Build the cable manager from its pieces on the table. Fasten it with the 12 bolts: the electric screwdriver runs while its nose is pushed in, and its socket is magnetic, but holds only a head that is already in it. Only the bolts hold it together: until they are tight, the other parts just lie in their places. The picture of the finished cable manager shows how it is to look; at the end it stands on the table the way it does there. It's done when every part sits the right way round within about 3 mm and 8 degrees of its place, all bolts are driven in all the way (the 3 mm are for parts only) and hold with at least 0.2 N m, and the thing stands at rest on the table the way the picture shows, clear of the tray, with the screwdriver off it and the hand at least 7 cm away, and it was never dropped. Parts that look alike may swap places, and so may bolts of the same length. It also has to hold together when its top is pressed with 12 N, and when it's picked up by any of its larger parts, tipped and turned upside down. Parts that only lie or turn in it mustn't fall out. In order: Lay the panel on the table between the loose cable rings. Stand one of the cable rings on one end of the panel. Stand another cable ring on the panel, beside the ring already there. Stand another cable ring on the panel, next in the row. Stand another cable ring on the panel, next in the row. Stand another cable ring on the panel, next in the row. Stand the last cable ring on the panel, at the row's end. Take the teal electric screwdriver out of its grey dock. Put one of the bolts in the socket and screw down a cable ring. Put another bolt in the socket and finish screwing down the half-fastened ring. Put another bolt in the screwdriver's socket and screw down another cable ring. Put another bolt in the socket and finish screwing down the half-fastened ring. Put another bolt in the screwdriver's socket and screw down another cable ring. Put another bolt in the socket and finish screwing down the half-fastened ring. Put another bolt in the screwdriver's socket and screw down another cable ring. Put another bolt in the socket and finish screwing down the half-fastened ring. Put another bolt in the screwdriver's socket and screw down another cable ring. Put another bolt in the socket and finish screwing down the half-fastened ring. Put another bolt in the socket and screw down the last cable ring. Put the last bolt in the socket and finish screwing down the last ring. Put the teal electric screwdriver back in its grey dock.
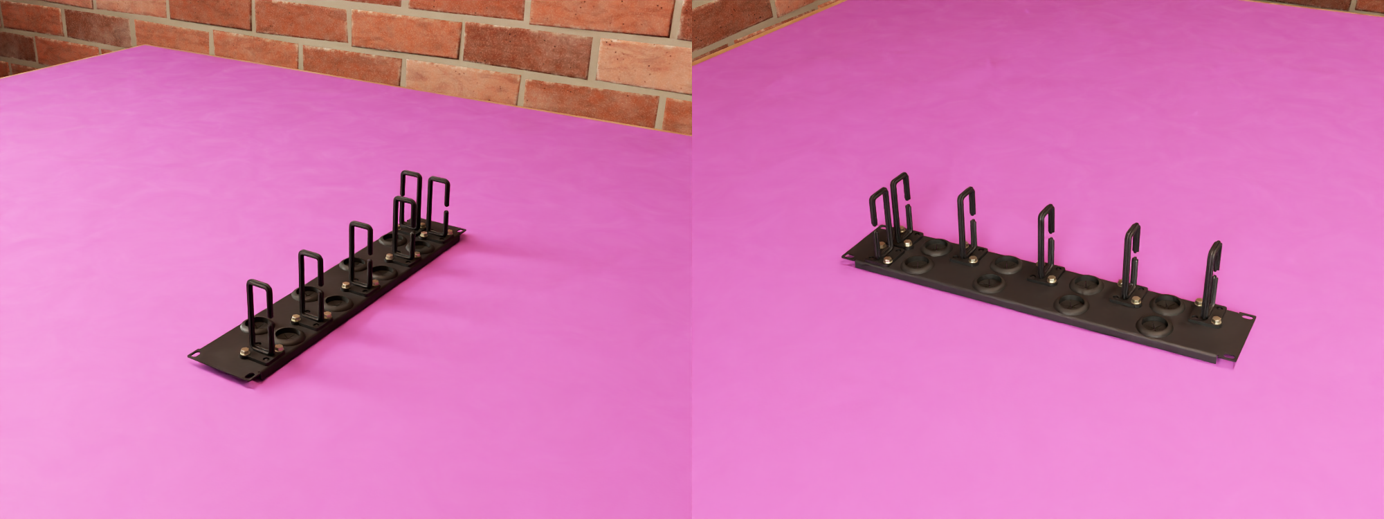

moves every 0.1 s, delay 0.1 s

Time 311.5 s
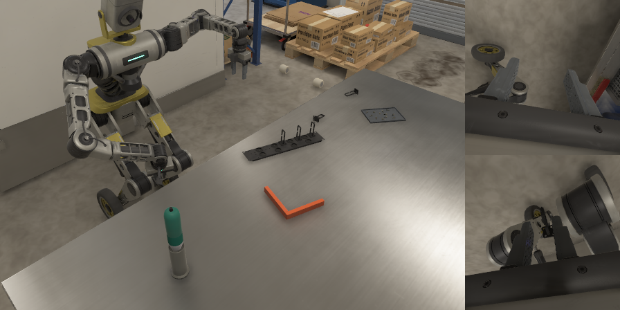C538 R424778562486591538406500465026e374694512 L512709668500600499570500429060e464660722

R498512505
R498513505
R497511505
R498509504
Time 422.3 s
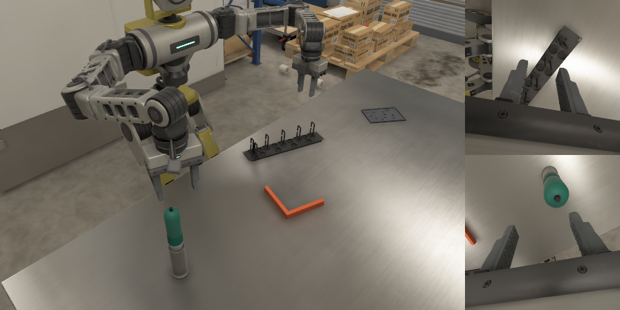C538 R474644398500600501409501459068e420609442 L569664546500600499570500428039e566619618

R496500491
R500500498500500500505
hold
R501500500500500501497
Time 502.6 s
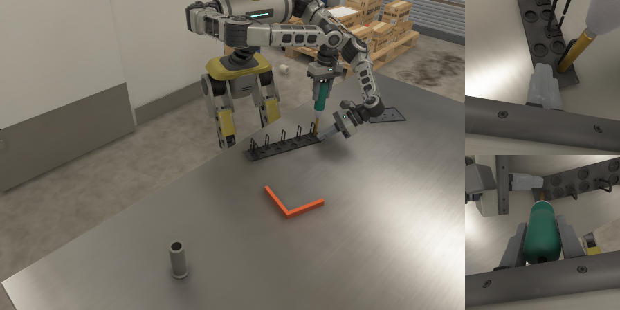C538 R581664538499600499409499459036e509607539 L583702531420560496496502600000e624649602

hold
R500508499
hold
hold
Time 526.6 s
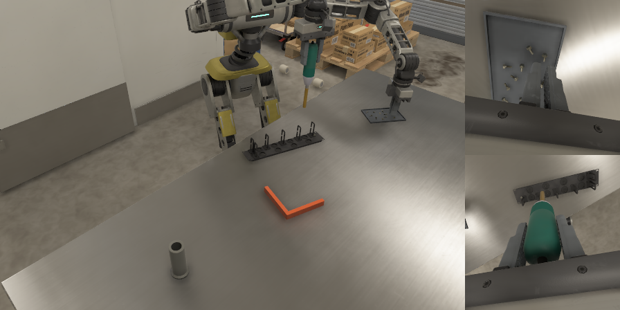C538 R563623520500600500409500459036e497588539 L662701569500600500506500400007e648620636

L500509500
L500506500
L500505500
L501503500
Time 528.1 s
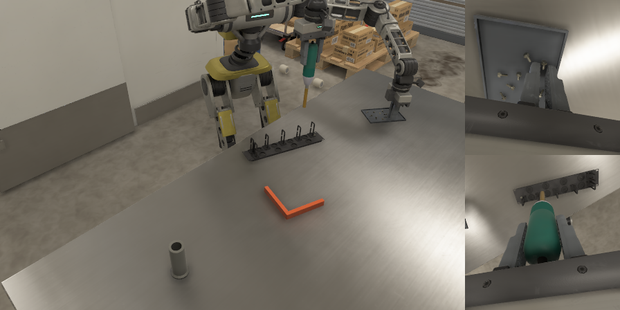C538 R563623520500600500409500459036e497588539 L663705569500600500506500400012e648623634

hold
L500502501500500500495
hold
hold
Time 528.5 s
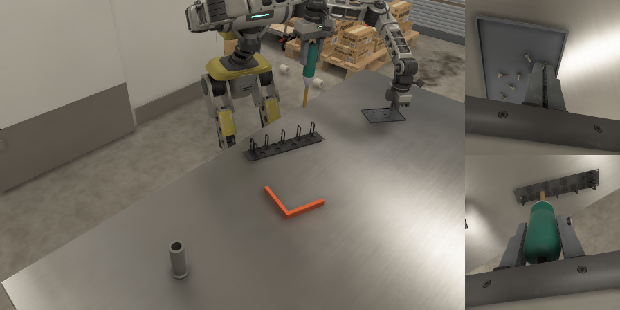C538 R563623520500600500409500459036e497588539 L663705569500600500506500400003e648623634

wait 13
R505501504 L500500500
R516507511 L500496500
R520509514 L496490499499504502500
R511504508 L489486495498510504500
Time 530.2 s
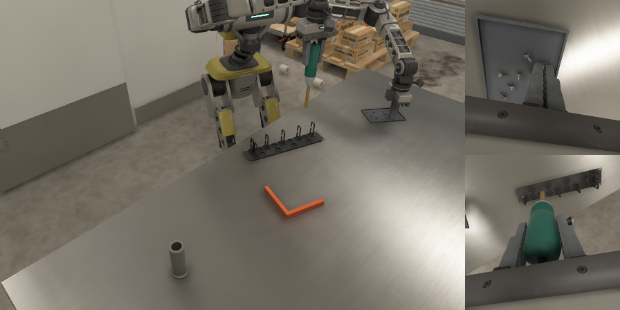C538 R566624522500600500409500459036e499589540 L663704569500600500506500400002e648622635

R502500502 L479485490495517507500
L468487485492525510500
L462490482490531512500
L460491480488532512500
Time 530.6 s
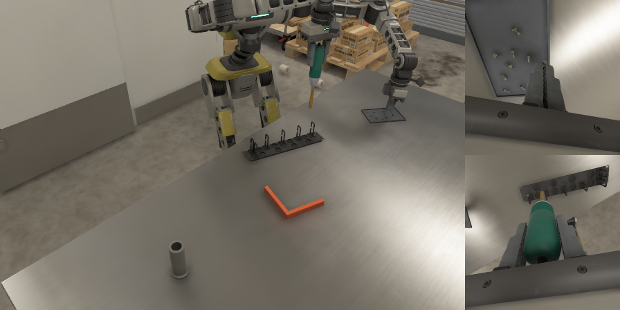C538 R569626524500600500409500459036e501589540 L654698565489599494481492402002e648621636

L459490479485532511500
L459489479483532510500
L460488479482531509500
L461488479480530508500
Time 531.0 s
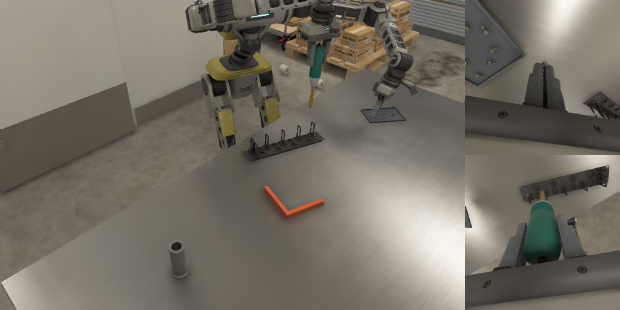C538 R569626524500600500409500459036e501589540 L636694556468593484441467426002e648624634

L461489479479529507500e497506492
L462490478477528507500
L462490478475527506500
L462491479474526505500
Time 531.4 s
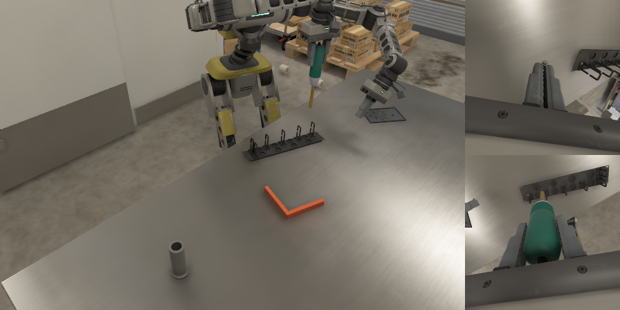C538 R569626524500600500409500459036e501589540 L619689546448582475423443472002e647627631

L462489479472525504500
L462488480471523504500
L462487480470521504500
L463488480469520503500
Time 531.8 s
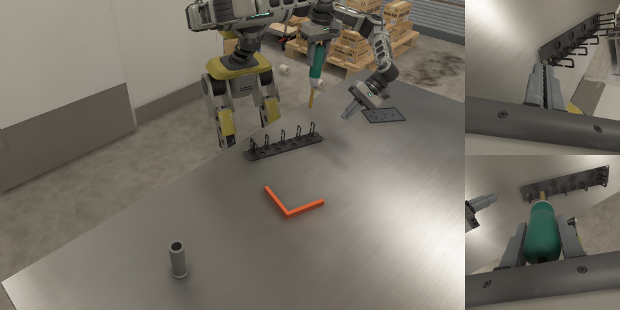C538 R569626524500600500409500459036e501589540 L602684537432565467427438527002e644635626

L463488481468518502500
L461488482467516502500
L461488482466515501500
L462488481466513501500e483523485
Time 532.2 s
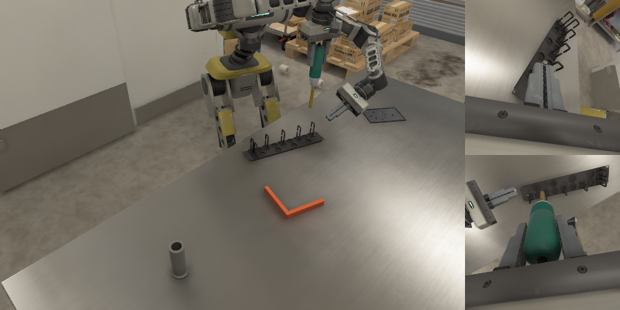C538 R569626524500600500409500459036e501589540 L585679529420545461443460571002e639644621

L467489483470510501500
L477491489477506500500
L487494495486503500500
L495498498494501500500
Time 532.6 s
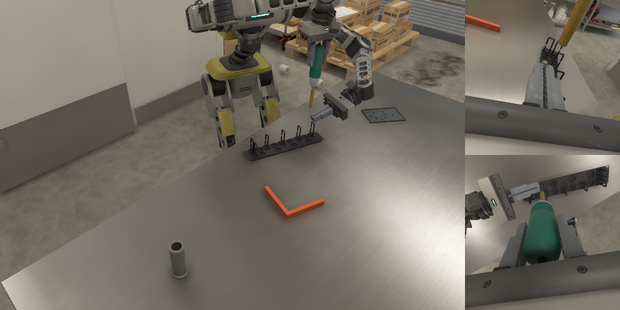C538 R569626524500600500409500459036e501589540 L571674522413526458455495589002e632653616

hold
L500500500
hold
hold
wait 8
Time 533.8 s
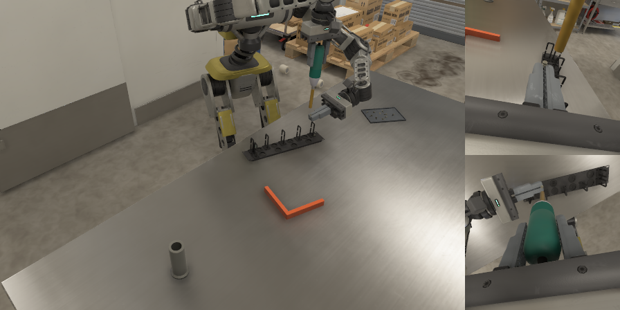C538 R569626524500600500409500459036e501589540 L570674521413524457456500590002e631654615

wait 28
R500500499
R500502498
R501505497
R502506496
R502507496
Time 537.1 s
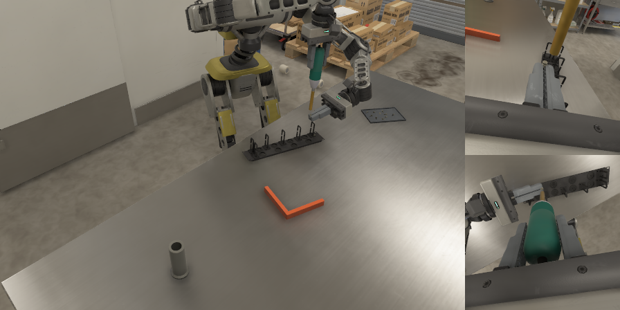C538 R570628523500600500409500459036e501590540 L570674521413524457456500590002e631654615

R501506497
R500504498 L500499501
R500503499
R500502500 L500500500
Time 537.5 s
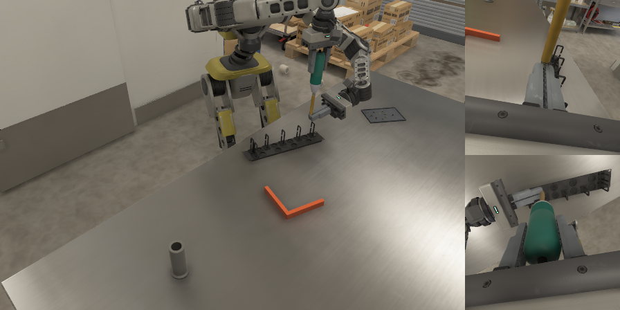C538 R570630522500600500409500459036e502592540 L570673521413524457456500590002e631654616

R500502500
R500503501
R500504501
R500505501
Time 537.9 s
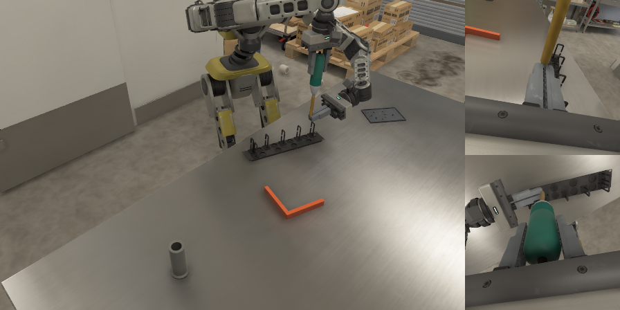C538 R570632522500600500409500459036e502592539 L570674521413524458456500590002e631654616

R500505500
R500504500 L500496499498500502500
R500504500 L500496499497500505500
L499497499496500509500
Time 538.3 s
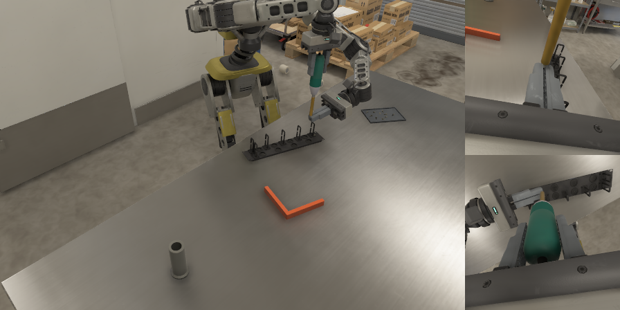C538 R570633522500600500409500459036e502593539 L570674521413523457456500590002e630655616

L499497500494500512500
L499497500493500514500
L499497499494500513500
L498497499496500509500
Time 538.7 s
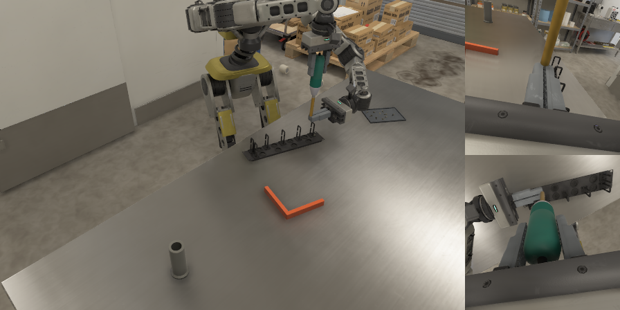C538 R570633522500600500409500459036e501593539 L570674521410504456456500590002e626661616

L499498500
hold
R500500500 L500498500
R500499500
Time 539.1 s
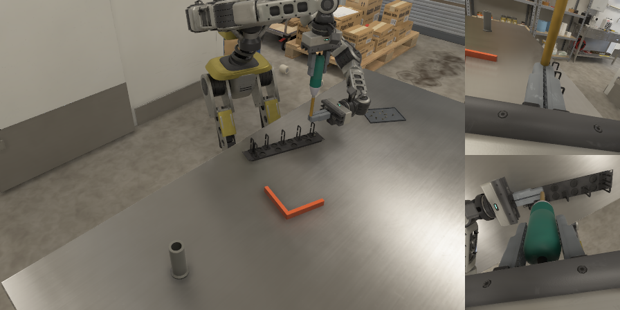C538 R570633522500600500409500459036e501593539 L570674521410499456456500590002e623664616

R500499501
R500499501
hold
hold
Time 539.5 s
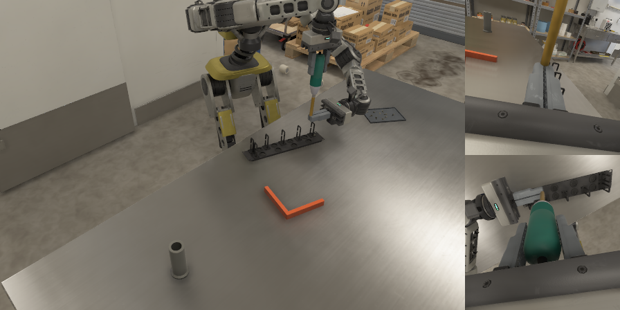C538 R570632522500600499409500459036e502592539 L570674521410499456456500590002e623664616

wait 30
L500500500500500500515
L500500500500500500514
hold
hold
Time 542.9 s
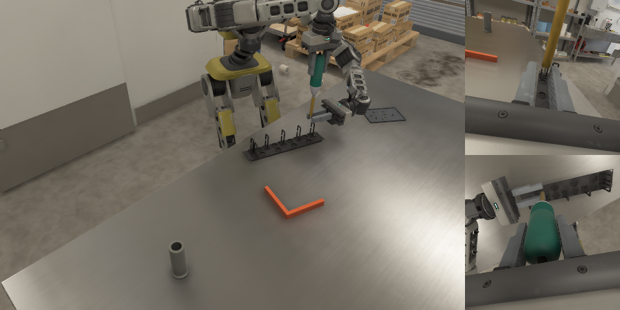C538 R570632522500600500409500459036e502593539 L570673521410499456456500590016e623664616

L499500501500500500506
hold
hold
hold
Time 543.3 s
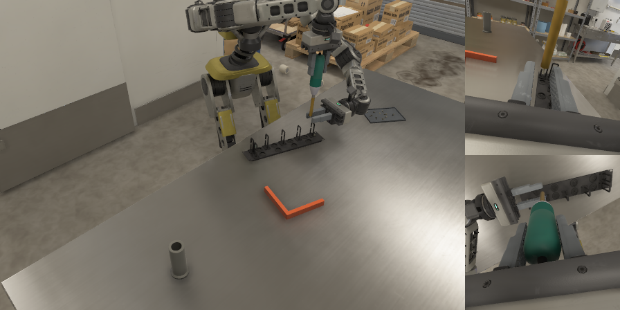C538 R570632522500600500409500459036e502593539 L570673521410499456456500590022e623664616

R500497501 L502500501
R500495501 L505500503
R501492502 L510498506501500498503
R501490505 L515495509502500495500
R502498512 L518497512504501489492
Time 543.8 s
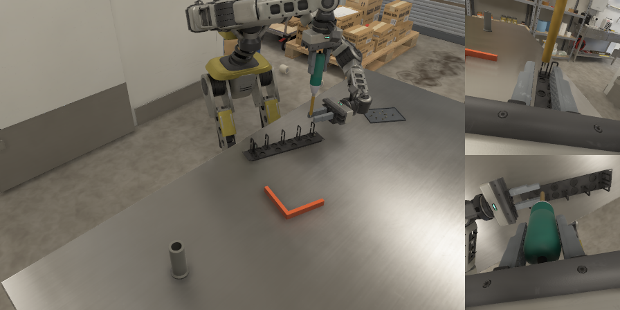C538 R570631522500600500409500459036e502592540 L572673522410500456456500590022e625663618

R504514521 L519505514507501484500
R504527527 L518515515509501481486
R503533529501501500500 L516526515510501479500
R502534526 L514532514510501478500
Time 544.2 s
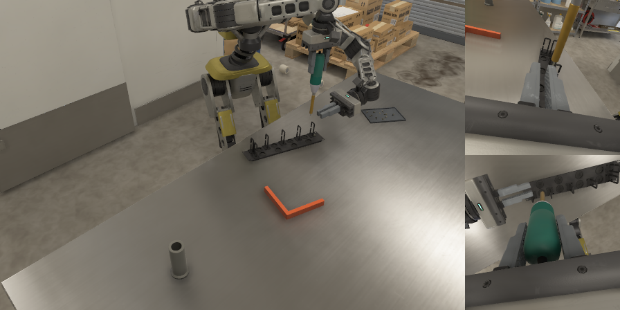C538 R572636530500600499409500459036e501593539 L580675528412524458457501590009e634655623

R503534518 L512535512510501478500
R503532510 L508535508509501482492
R503529505 L501533503507501487500
R502524502 L495530499504501492500
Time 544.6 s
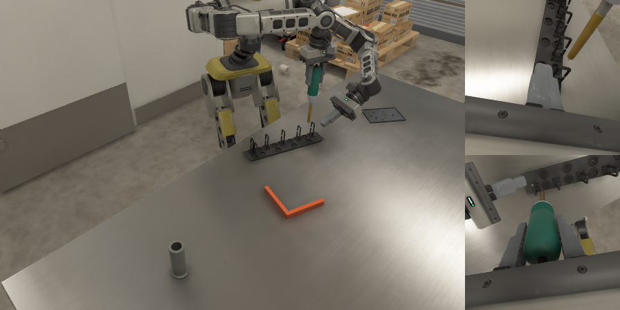C538 R573651539500600500408500460036e501600536 L585690533424555465459500591000e638648623

R500516501 L492525497501500496500
R500508500 L493520498
R500502500 L497515499
L500511499500500500500
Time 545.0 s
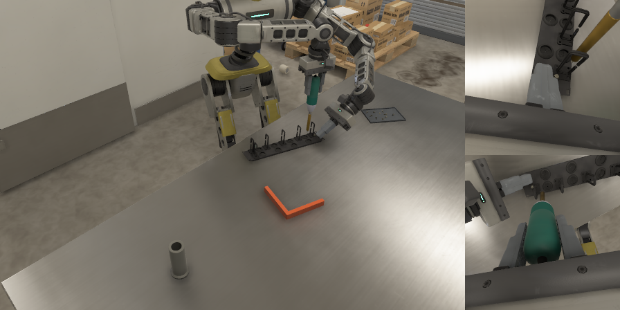C538 R574660539500600500408500460036e501604536 L582702532428561468459500591000e635651619

L501512502
L501513503
hold
hold
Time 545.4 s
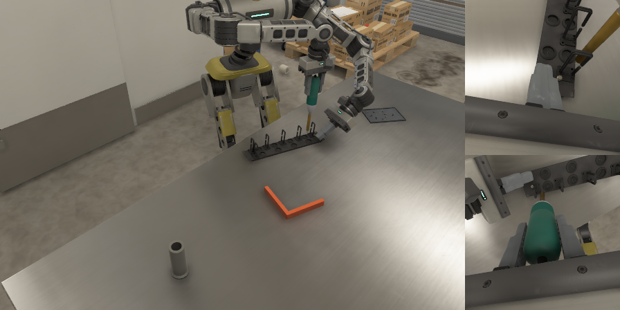C538 R574659539500600500408501460036e501604536 L582702531427560466459501591000e634652619

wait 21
R501500499
R502500499
R503501499
R503502499
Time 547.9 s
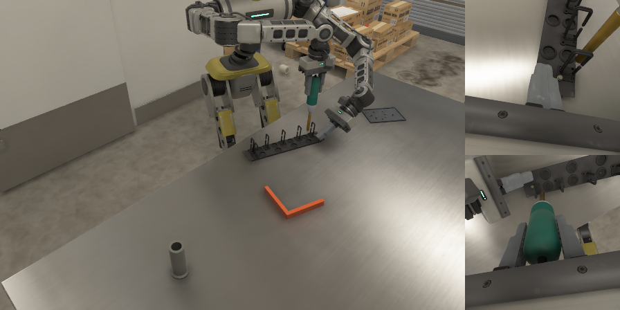C538 R574660539500600500408501460036e502604536 L582702531427560466459502591000e634652619

R503503499
R502502499
R501502500
R501502500
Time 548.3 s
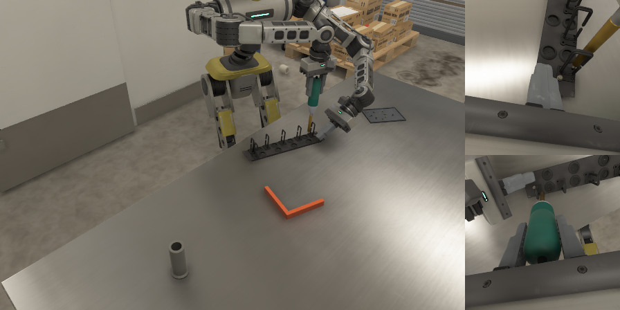C538 R575661539500600500408501460036e503605536 L582702531427560466459502591000e634652619

R500502500
R500502500
R500502500
R501502500
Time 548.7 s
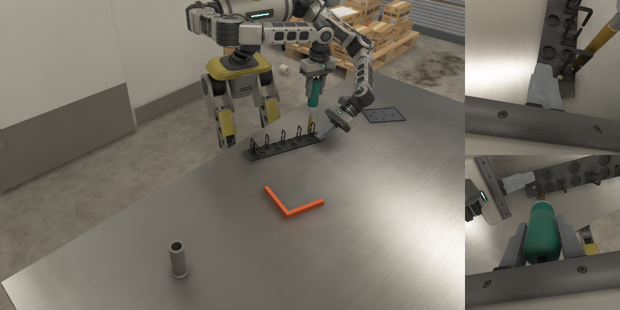C538 R575662540501600500408501460036e503605536 L582702531427560466459502591000e634652619

R501502499
hold
R500500499
hold
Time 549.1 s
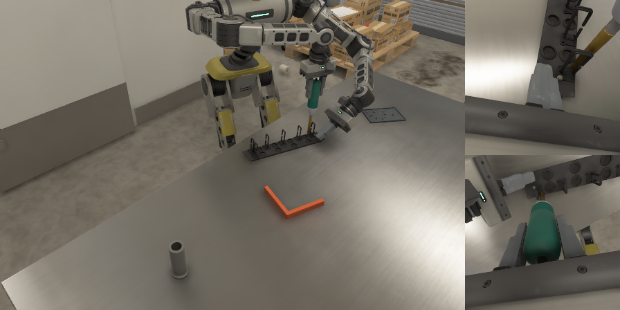C538 R575663540500600500408500460036e503606536 L582702531427560466459502591000e634652619

hold
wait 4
R501501499
R500503500
R500504500
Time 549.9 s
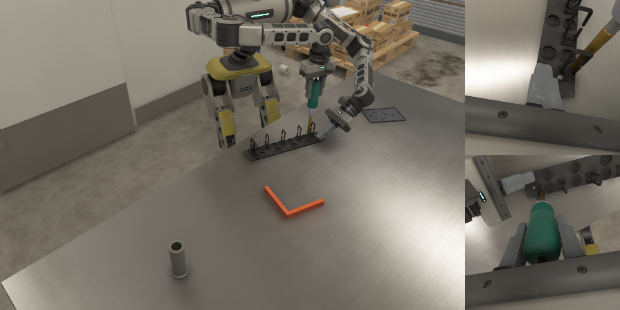C538 R575663539500600500408501460036e503606536 L582702531427560466459502591000e634652619

R500506499
R500507499
R500507499
hold
